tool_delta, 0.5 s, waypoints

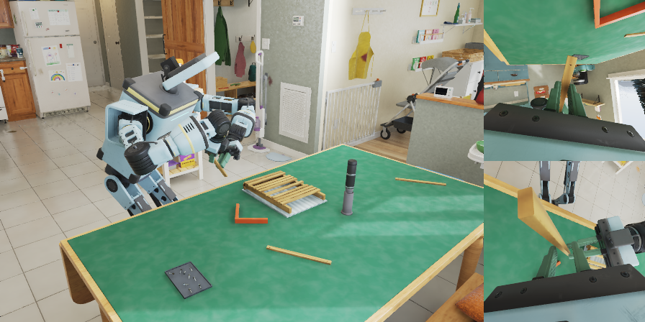R -119 564 1446, -17 85 49, 33 -42 84, 29. L -92 613 1476, -33 42 -84, 82 -32 -48, 15. Base. Camera 804, 0 37 93, 100 0 0

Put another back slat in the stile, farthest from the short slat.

R493500494500500500506 L500500500500500500485 B500500500
